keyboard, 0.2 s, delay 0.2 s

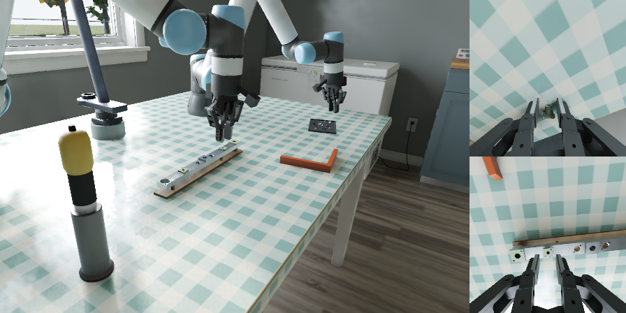R -19 263 787, -2 100 0, -61 -1 -80, 26. L 432 315 1328, 16 98 6, -39 0 92, 28. Camera 342, 1 39 92, 100 -3 0

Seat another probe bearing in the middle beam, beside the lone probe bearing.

L> x22
